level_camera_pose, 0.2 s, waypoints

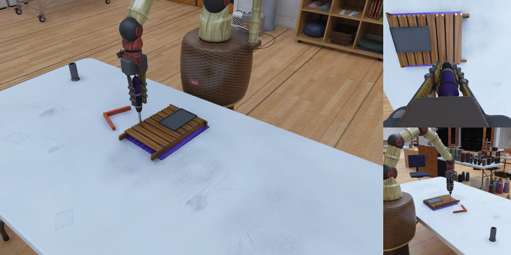R -213 661 1131, 0 100 -3, -65 -3 -76, 29. Base. Camera 828, 0 58 82, 100 0 0
R447665533500600497435497424029 B500500500

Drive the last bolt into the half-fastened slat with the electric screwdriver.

R447665533500600497435498424000
